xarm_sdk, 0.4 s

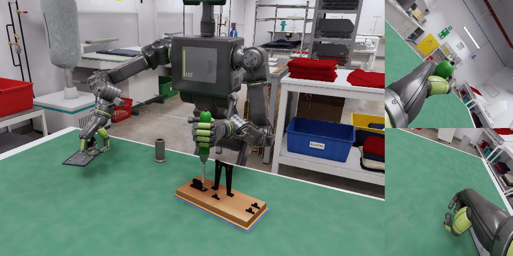R 575 -149 95, 2 25 -97, 91 -40 -8, 4, tips 18 33 106, 18 61 108, 7 43 74, -10 40 66, -21 39 60. L 546 171 252, 59 -80 9, -79 -60 -14, 0, tips 36 -62 103, 20 -36 70, 5 -35 70, -9 -30 67, -21 -29 65. Base. Camera 1270 567 562, -83 -42 -36, -46 89 1
right.set_servo_cartesian([575.3, -148.7, 94.6, -175.2, -13.6, 65.2])
right.set_gripper_position(37)
right.move_thumb(17.6, 33.0, 106.4)
right.move_index(18.3, 60.9, 108.1)
right.move_middle(6.6, 43.3, 74.2)
right.move_ring(-9.9, 40.3, 65.9)
right.move_little(-21.2, 38.7, 59.8)
left.set_servo_cartesian([546.2, 171.4, 251.9, -58.7, -80.4, -174.5])
left.set_gripper_position(0)
left.move_thumb(35.6, -62.5, 103.2)
left.move_index(19.6, -35.5, 70.5)
left.move_middle(5.5, -34.6, 70.4)
left.move_ring(-9.0, -30.2, 66.8)
left.move_little(-21.2, -28.7, 65.1)
base.move(0.0, 0.0, 0.0)

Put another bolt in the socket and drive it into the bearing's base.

right.set_servo_cartesian([535.4, -228.7, 74.0, -176.8, -6.9, 55.5])
right.move_thumb(17.6, 32.9, 107.0)
right.move_index(18.3, 60.6, 108.0)
right.move_middle(6.6, 43.3, 74.4)
right.move_ring(-9.9, 40.3, 66.0)
right.move_little(-21.1, 38.7, 60.0)
left.set_servo_cartesian([546.2, 171.4, 252.1, -60.5, -80.6, -172.7])
left.move_thumb(34.3, -65.5, 101.2)
left.move_index(21.4, -44.6, 57.5)
left.move_middle(4.9, -44.7, 55.0)
left.move_ring(-10.8, -42.3, 49.8)
left.move_little(-22.2, -38.7, 47.1)
base.move(0.0, -0.1, 0.0)
